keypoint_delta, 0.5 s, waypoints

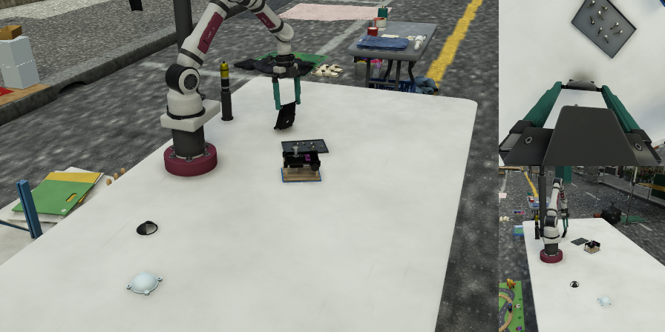R 113 671 1709, 6 99 -12, -81 -2 -58, 79. Camera 1535, -2 47 88, 100 4 0

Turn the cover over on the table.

R492524543544439372608442419
